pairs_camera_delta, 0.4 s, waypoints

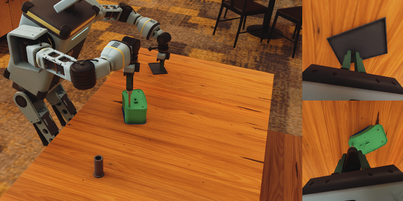R -104 -81 1810, -5 83 55, 10 -55 83, 34. L 68 -209 2417, -6 84 55, 31 -51 81, 12. Base. Camera 1923, 6 -83 -55

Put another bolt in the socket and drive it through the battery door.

R: position x=+0 y=+3 z=+2 rotation rx=+0.1 ry=-0.1 rz=+0.1 grip=-33 | L: position x=+3 y=+1 z=+0 grip=-12 | base forward=+0 left=+0 turn_left=+0.0
